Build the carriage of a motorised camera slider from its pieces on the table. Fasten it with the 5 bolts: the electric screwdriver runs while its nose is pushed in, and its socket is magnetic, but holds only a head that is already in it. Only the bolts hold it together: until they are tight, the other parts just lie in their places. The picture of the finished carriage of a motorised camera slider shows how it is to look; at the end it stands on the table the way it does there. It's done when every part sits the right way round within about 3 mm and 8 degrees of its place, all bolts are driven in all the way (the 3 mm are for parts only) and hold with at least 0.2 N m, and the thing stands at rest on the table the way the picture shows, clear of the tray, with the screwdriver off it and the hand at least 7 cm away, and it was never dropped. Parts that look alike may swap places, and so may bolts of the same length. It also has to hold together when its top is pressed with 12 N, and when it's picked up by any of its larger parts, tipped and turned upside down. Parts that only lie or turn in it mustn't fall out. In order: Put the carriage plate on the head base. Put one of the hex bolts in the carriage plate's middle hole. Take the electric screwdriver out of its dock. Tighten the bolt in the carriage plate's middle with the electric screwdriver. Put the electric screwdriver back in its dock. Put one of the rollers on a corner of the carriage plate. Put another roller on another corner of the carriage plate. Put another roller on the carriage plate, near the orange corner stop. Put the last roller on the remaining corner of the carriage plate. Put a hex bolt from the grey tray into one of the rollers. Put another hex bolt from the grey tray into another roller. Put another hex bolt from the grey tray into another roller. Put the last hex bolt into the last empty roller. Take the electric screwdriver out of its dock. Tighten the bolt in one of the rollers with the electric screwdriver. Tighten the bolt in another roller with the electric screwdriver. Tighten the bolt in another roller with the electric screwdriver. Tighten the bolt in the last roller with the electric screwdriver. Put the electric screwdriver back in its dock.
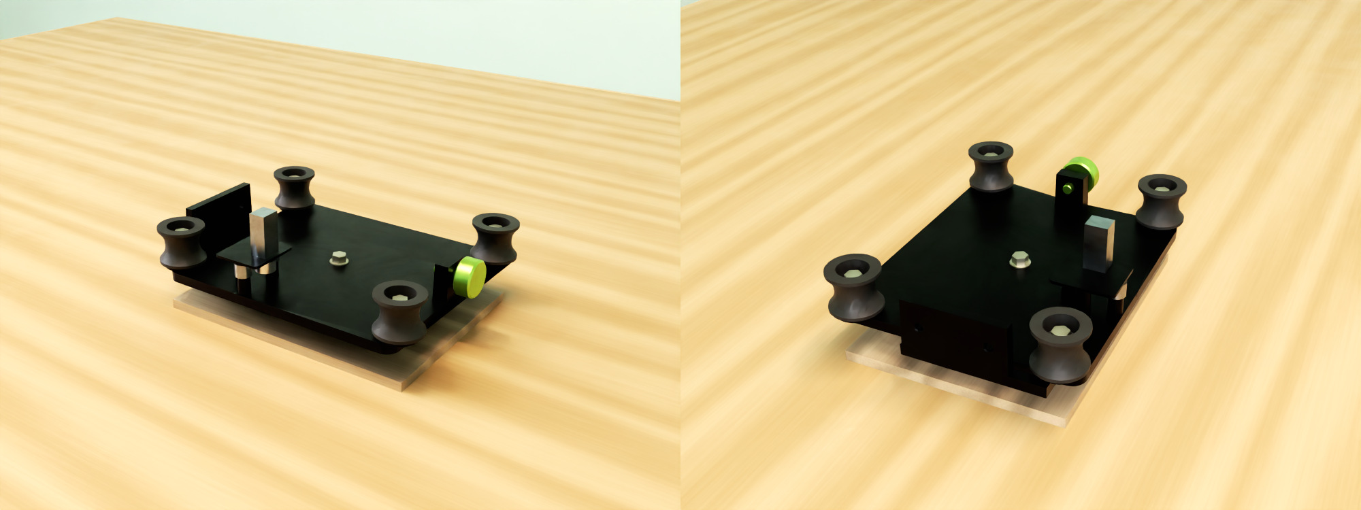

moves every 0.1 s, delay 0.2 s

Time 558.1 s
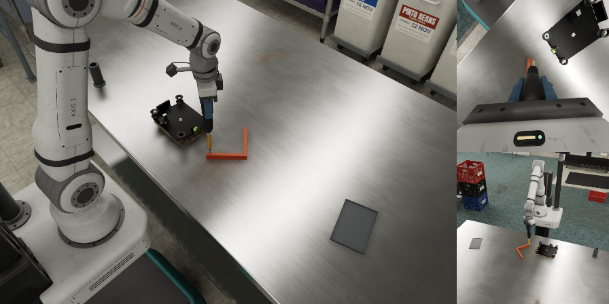C549 R489686444500600500485500599034e438569392

R499498498
R499498498
R500499498
hold
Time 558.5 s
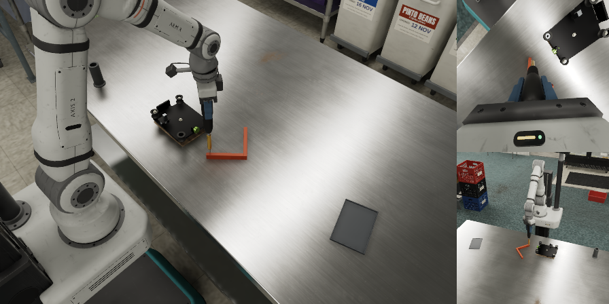C549 R489685444500600500485500599034e438569391

R500499498
R500498498
hold
hold
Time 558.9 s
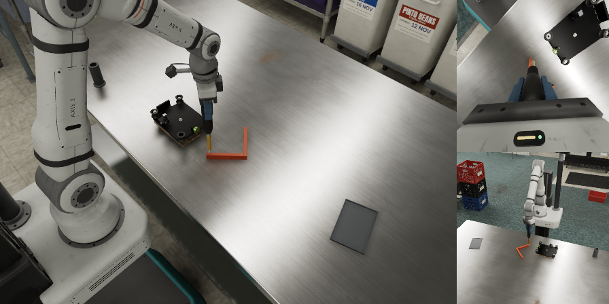C549 R489686443500600500485500599034e438569391

hold
hold
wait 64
R500494501500499500500
R500486505500498500500
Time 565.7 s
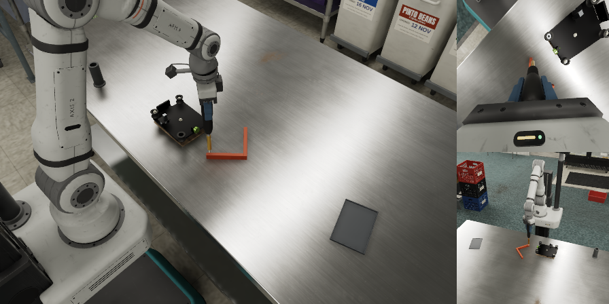C549 R489685443500600500485500599034e438568391

R494477510500493500500
R483472515500485500500
R472471516500479500500
R464473515500478500500
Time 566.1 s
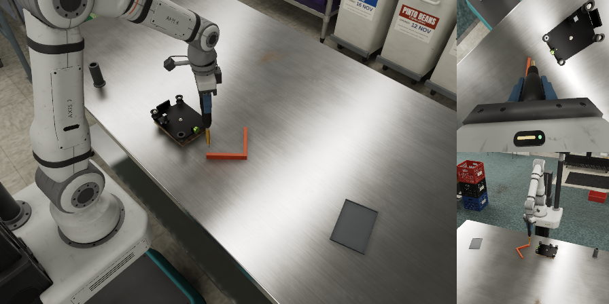C549 R487679446500600500478500598034e436568390

R462476514500479500500
R465478513500481500500
R472482511500485501500
R481486508500489501500
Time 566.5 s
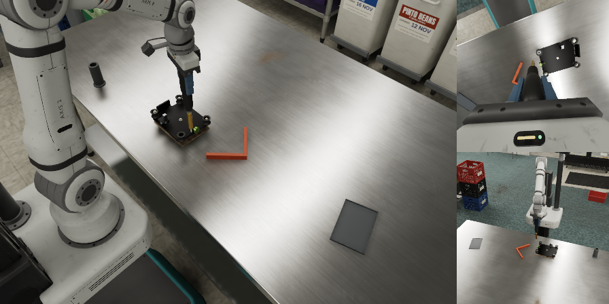C549 R473668452501600500449501586034e428566385

R489492504500493500500
R495496502
hold
hold
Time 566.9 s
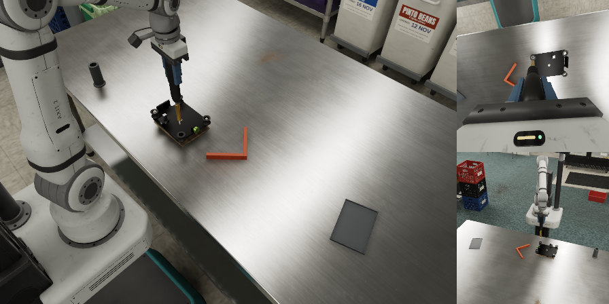C549 R466664455501600500438501578034e424565382

hold
hold
hold
hold
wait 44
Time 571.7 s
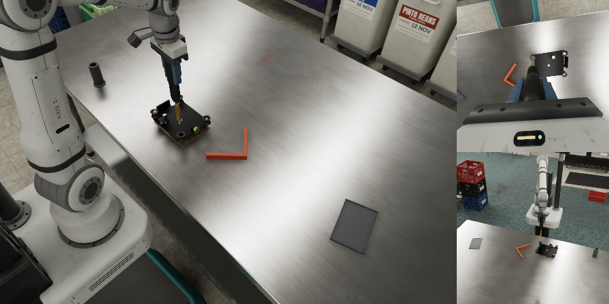C549 R466664456501600500438501578034e424565382

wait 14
R500502499
R499506499
R499512499
R500516500
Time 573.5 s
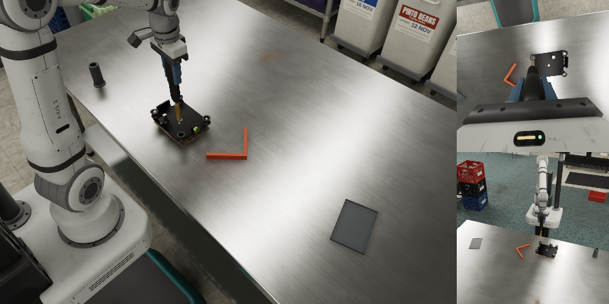C549 R466665455501600500438501578034e424565383

R500518500
R500517500
R499514499
R499511499
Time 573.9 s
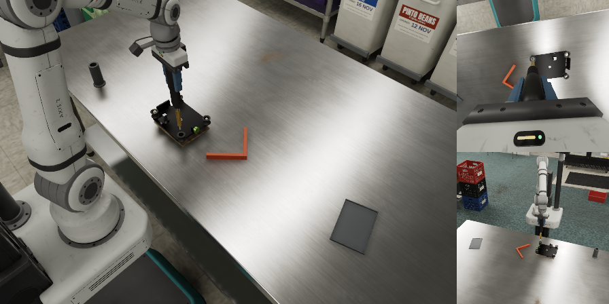C549 R466671455501600500438501578034e426566385

R500508499
R500504500
R500502500
hold
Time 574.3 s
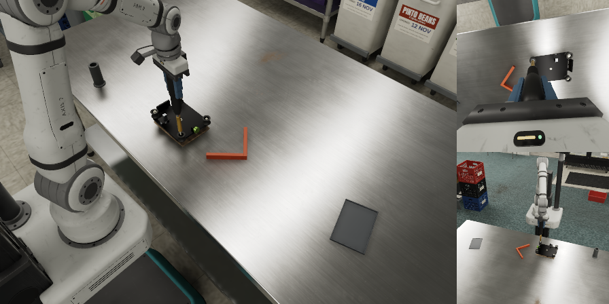C549 R465676455501600500438501578034e427566388

hold
hold
hold
hold
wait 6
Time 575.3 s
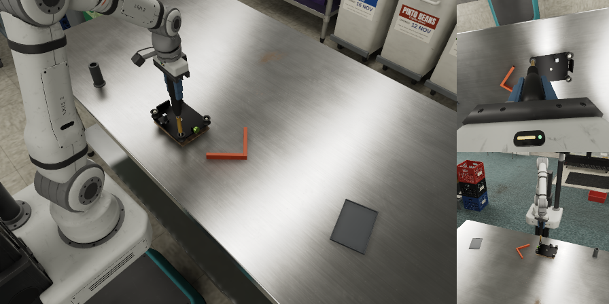C549 R466677455501600500438501578034e427566388

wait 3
R500500499
R500501499
R500501500
R500501500
hold
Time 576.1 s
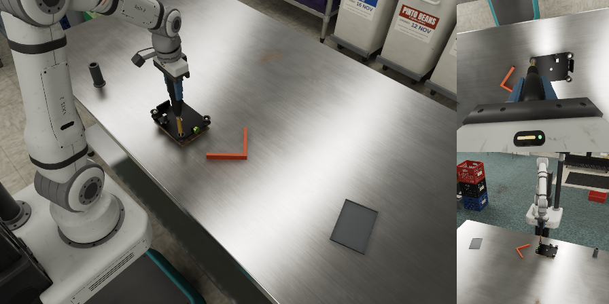C549 R466678455501600500438501578034e427566388

R500500500
R500500500
R500501500
hold
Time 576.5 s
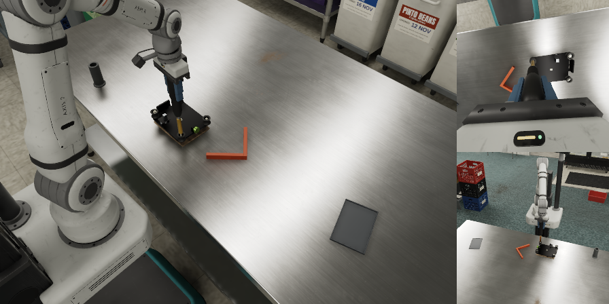C549 R466678455501600500438501578034e428566389

hold
R500499500
R500500500
hold
hold
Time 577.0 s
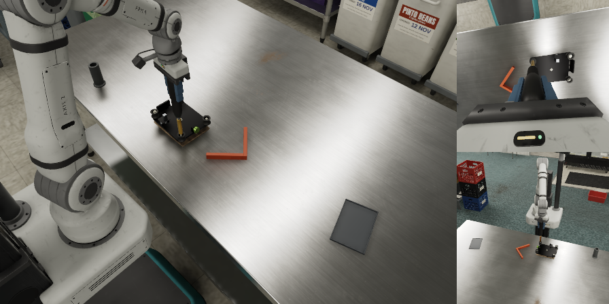C549 R466679455501600500438501578034e428566389

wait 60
R500499501
R499499501
hold
hold
hold
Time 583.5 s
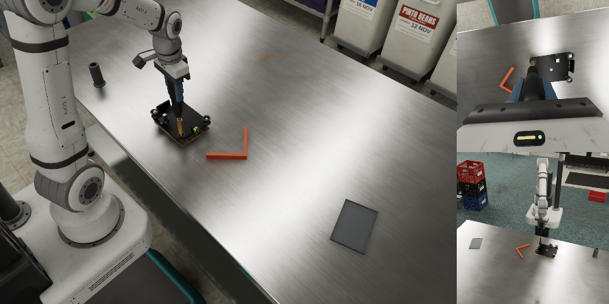C549 R465679456501600500438501578034e428567389

R500500500
hold
R500501500
R500501500
hold
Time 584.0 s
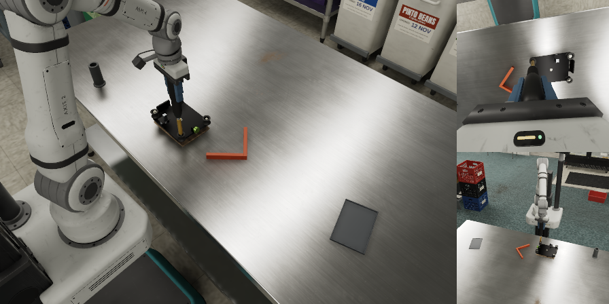C549 R465680456501600500438501578034e428567390

R500500500
hold
hold
hold
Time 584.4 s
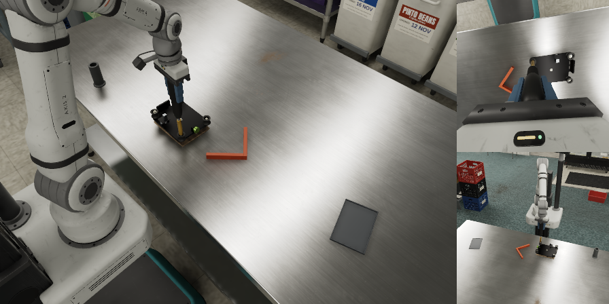C549 R465680456501600500438501578034e428567390

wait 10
R499499500
R499500499
hold
hold
hold
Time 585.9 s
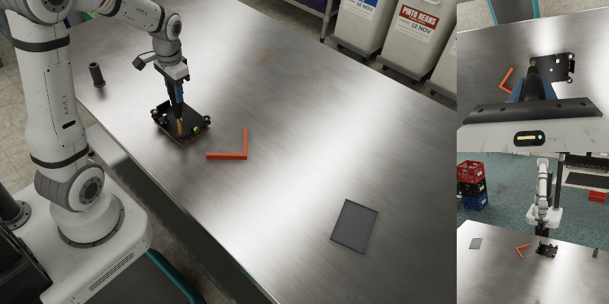C549 R465681456501600500438501578034e428567390

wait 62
R500499500
R500500501
hold
hold
R501500501
hold
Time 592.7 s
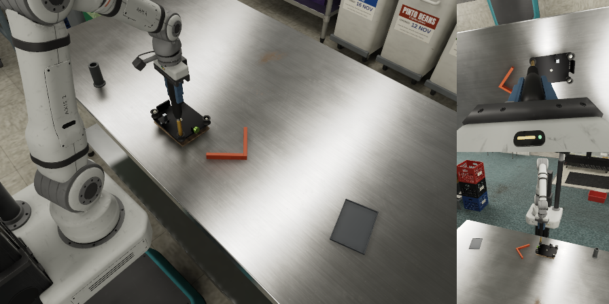C549 R465681456501600499438501578034e428567390

hold
R500500501
R500500501501500500500
hold
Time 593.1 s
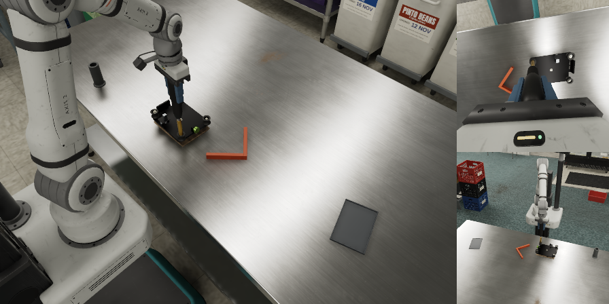C549 R466681456500600499438501578034e429567391

hold
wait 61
R500501499
R501502498
R501503498
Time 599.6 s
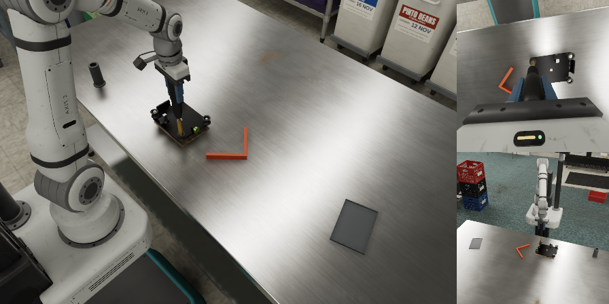C549 R466681456500600499438501578034e429567391

R500503499
R500503500
R500503500
hold
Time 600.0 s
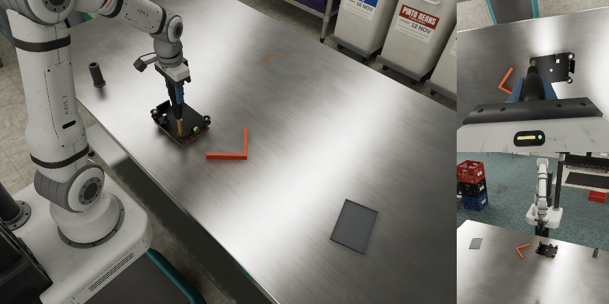C549 R466681455500600501438500578034e429567390

R500503500
R501504500
hold
hold
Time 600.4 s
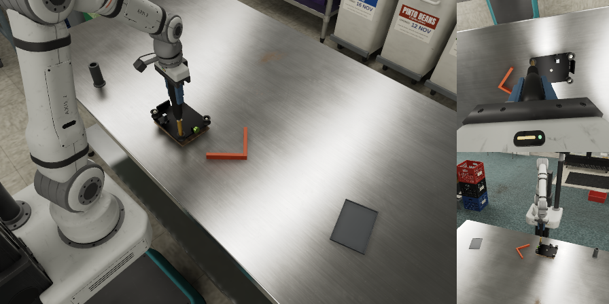C549 R466682455500600500438500578034e429567391

hold
hold
hold
hold
